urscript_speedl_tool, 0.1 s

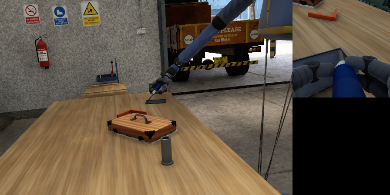R 28 401 1871, -59 47 -66, -78 -12 61, 16, tips 0 -20 157, 15 15 159, -15 22 159. Base. Camera 1222, -2 23 97, 100 8 0

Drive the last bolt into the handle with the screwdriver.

speedl(in_tool([-0.017, 0.013, -0.066, 0.00, 0.00, 0.00]), a=5)
rq_move(253)
set_thumb([0.000, 0.000, 0.000])
set_index([0.000, 0.000, 0.000])
set_middle([0.000, 0.000, 0.000])
set_base([0.000, 0.000, 0.00])
